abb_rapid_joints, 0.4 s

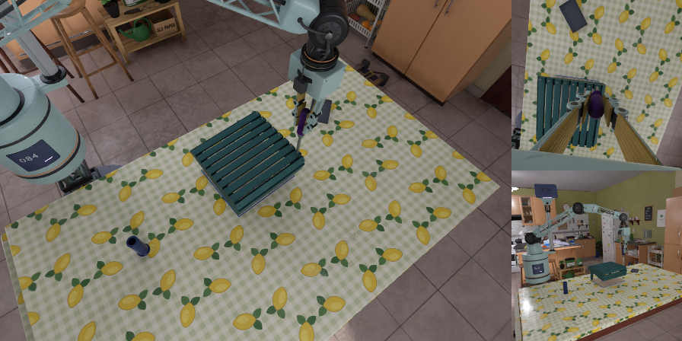R joints -51 59 51 0 70 137, 688 803 343, 0 0 -100, 100 7 0, 30. Torso joints 231. Base. Camera 1076 345 1050, -41 29 -87, 57 82 0
MoveAbsJ [-50.7,58.9,50.6,-0.3,70.5,137.0], vmax, fine, tool0;
g_MoveTo 30.3;
Set_torso [231.3];
Set_base [0.0,0.0,0.0];

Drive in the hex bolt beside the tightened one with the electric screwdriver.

MoveAbsJ [-51.5,55.1,57.7,-0.2,67.1,137.8], vmax, fine, tool0;
g_MoveTo 0.0;
